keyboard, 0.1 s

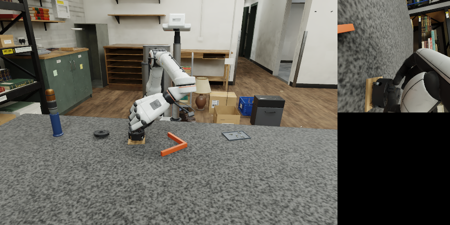R -136 426 880, -52 75 41, -65 -3 -76, 9, tips 25 45 155, 25 89 157, 9 62 105, -14 57 93, -30 56 85. Base. Camera 487, 0 36 93, 100 -1 0

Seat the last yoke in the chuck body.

> k2 l1 x1
